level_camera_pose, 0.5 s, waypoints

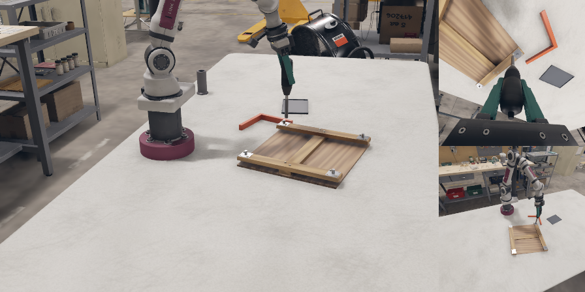R 202 469 1532, 28 96 6, -20 0 98, 36. Camera 1419, -1 41 91, 100 4 0
R550617633528596506480500598036

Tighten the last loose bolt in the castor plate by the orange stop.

R550622633528596506479500598026
